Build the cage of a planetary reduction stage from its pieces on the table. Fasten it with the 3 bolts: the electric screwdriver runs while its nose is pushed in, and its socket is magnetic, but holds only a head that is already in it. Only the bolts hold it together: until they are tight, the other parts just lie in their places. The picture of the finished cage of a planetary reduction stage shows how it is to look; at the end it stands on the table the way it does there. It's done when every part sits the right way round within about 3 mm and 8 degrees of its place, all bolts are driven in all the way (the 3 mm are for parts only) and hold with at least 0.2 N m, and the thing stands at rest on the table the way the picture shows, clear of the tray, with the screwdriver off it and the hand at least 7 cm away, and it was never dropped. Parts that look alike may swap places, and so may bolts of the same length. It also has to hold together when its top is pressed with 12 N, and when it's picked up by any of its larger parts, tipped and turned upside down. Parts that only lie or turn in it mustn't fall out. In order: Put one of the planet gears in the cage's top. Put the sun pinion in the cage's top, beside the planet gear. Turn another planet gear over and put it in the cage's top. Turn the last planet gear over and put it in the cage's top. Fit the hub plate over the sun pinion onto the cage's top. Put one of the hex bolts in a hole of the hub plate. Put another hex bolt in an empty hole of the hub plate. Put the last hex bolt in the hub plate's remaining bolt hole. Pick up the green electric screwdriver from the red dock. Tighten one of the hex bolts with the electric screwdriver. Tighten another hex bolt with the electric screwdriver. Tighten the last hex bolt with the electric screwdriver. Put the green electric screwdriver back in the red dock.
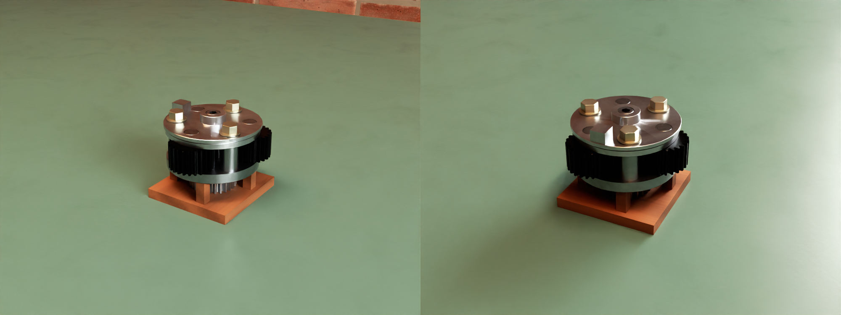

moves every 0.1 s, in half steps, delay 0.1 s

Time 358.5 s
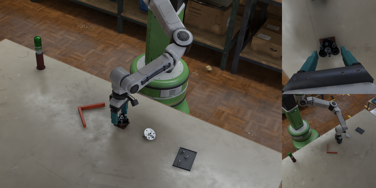C539 R491830610500600500450499413075e559751655

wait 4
R501498502500500500487
hold
R500500500
hold
hold
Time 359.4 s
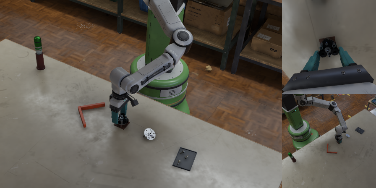C539 R491830610500600500450499413062e559751655

hold
hold
hold
hold
hold
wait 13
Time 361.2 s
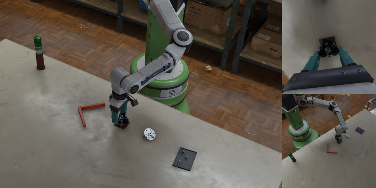C539 R491830610500600500450499413062e559751655

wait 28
R500500500500500500508
hold
hold
hold
hold
hold
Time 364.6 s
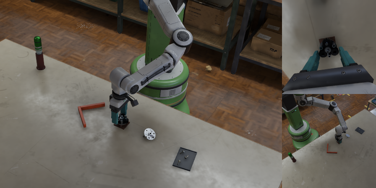C539 R491830610500600500450499413070e558751655

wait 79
R501498502
R501494502
R500488500
R500476500
R500464500
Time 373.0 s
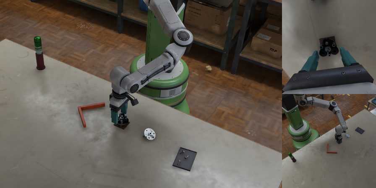C539 R491827610500600499450499413070e559750654

R500456500
R500452500
R500458500e506474494
R500470500
R500484500
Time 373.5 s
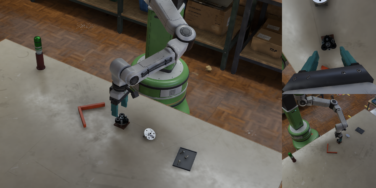C539 R491817610500600499450499413070e561744653

hold
hold
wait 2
B500501500
B502510500
B504524500
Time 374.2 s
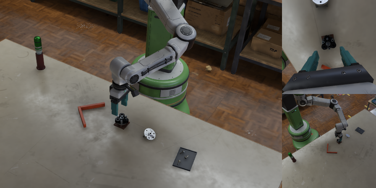C539 R492817610500600499450499413070e563744652

B505534500
B505536500
B505530500
B503518500
hold
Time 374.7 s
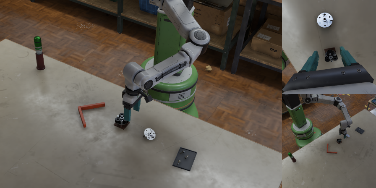C539 R507817601499600500450499413070e576744644

hold
hold
hold
hold
hold
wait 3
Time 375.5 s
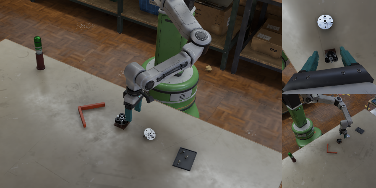C539 R507817601500600500450499413070e577744644

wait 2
R500500500500498500505
R502500499500492500500
R502498499500482500500
R505498496500464500500
R509498495500448500497
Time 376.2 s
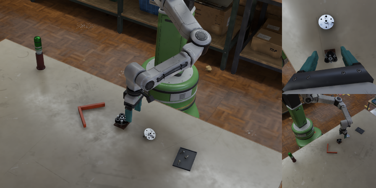C539 R507817601500600500458499409075e577745644

R511498494500436500500
R513498494500428500500e504510507
R512498492500426500500
R510498493500426500500
R511498494500426500500
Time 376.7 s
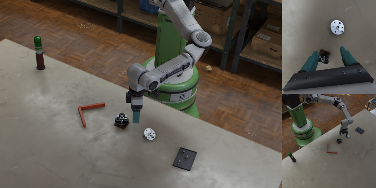C539 R510816599500600500518500402072e578749647

R513498494501424497500e499510504
R512498492503424497500
R512498492503426497500
R512500492503426497500
R513500494503426497500e494508502
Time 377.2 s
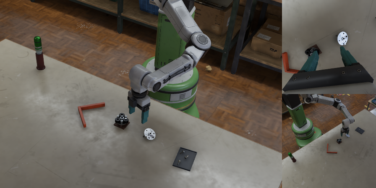C539 R513816597501600502576500435072e577752648

R510498493505426496500
R512498492506426498500
R511500494510426497500
R513500494512428498500
R512500492515430501500e493508498
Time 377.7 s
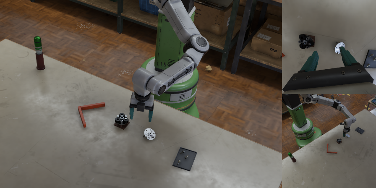C539 R516816595500600509600500497072e574755648

R515500493518430505500
R514500491519432507500
R514502491522434510500
R516502491526440515500
R518502490528448521500
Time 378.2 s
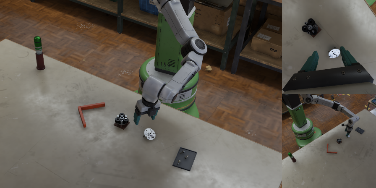C539 R520816593484596523583501556072e573759650

R518502490527460525500
R518504490526468528500
R514504491520478523500
R509502495514486517500
R504500499507492508500
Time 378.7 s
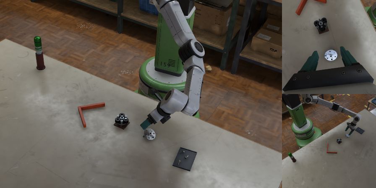C539 R524817590456583534562501578072e570762650

hold
hold
hold
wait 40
R500504500500500500497
R500514500
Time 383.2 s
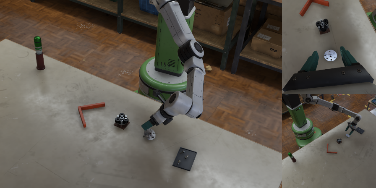C539 R525817590453582535560500580072e570762650

R500526500499502498507
R500538500
R497544499
R497544499
R500536500
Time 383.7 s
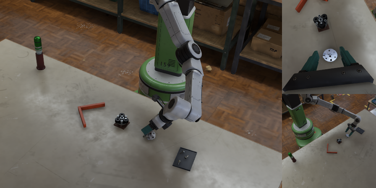C539 R525826590454582535561500579069e566764649

R500528500
R500520500
R502512499
hold
R500500500
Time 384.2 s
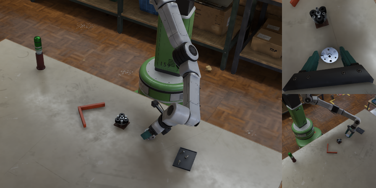C539 R525832590454582535561500579069e564765649

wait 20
R500500500500500500460
R500500500500500500460
R500500500500500500460
hold
hold
R500498500500500500460
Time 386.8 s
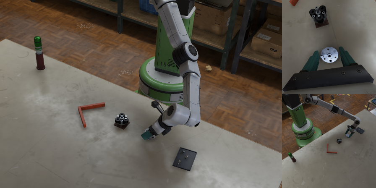C539 R525832590454582535561500579057e564765649

R500498500500500500490
R500498500500500500490
R500498500500500500490
hold
R501496502e508494499
R501490502
R503476501497500497500
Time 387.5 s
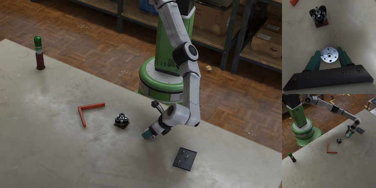C539 R525832590455582535561500579056e566764649

R500464500494500494500
R500452500489500485500
R500446500482500476500
R501442502475500468500
R503444501471500463500
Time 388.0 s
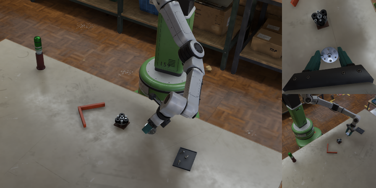C539 R525821590467591525561500579056e575762653

R502448499471500461500
R499454498472500465500e523464493
R499462498478500471500
R500474500485500480500
R500486500492502488500
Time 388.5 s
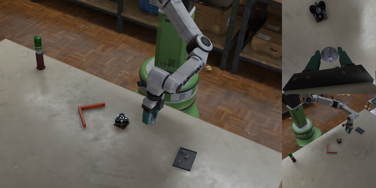C539 R525809590496600502561501580056e580755652

R500494500496502495500
hold
hold
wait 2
B497497500
B491489500
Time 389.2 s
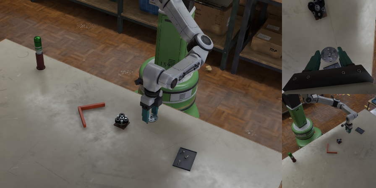C539 R525808590500600500561500579056e580754652

R499496503 B483480500
B476472500
B471466501
B468463501
B468462500
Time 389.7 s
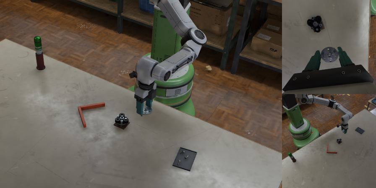C539 R517808606500600500561500579056e571754671

B470464500
B473468501
B479476501
B487485500
hold
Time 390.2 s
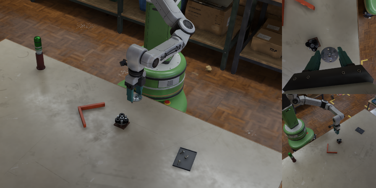C539 R507808626500600500561500579056e562754688

hold
hold
hold
hold
hold
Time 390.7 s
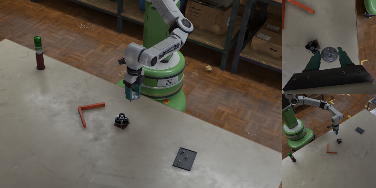C539 R507808626500600500561500579056e562754688

hold
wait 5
R496500495
R491502486501498502500
R485506471503494503500
R478510457504490507500
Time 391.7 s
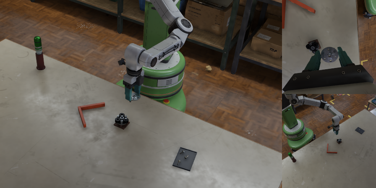C539 R505809624499600500560500580056e559754686

R474514443505488509500
R472520440505488509500
R474526445504490507500
R480530456502492506500
R486524471499494504500
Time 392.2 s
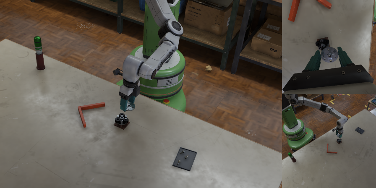C539 R499814610492599506552500585056e545753678

R493516483499496503500
R496508493
hold
R500500500
hold
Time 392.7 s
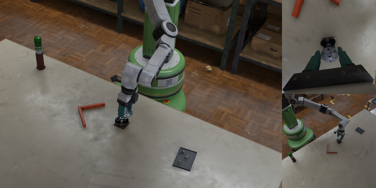C539 R497818607490599505550501586056e542753677

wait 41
R496500501
R489500506
R482502510499498498500
R477502514e497500499
R479506513499498498500
R487508506
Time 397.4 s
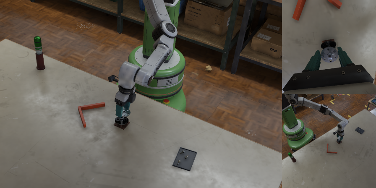C539 R494819609491599505549500587056e541754677

R494510502
R498508501
hold
hold
hold
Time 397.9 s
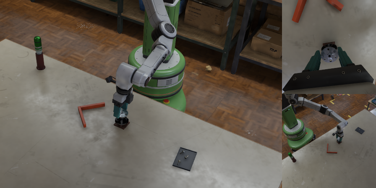C539 R492821610491599504549501587056e541755677

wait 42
R500500500499500498500
R500502500
R500504500
R501504502
R501504502
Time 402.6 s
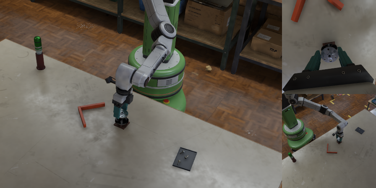C539 R492822610492600504549500587056e540755677

hold
R500502500
R500502500
R500504500
R500504500
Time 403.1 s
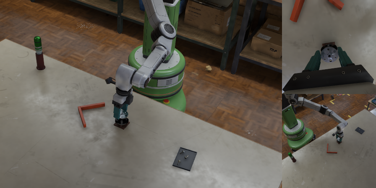C539 R492823610492600504549500587056e540756677

hold
hold
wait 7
R502500499
R502502499500502500500
R500504500
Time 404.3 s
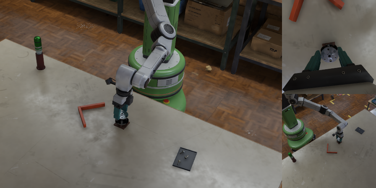C539 R493823610492600504549500587056e540756677

R500504500
R500504500
R500502500500502500500
R500502500
R500502500
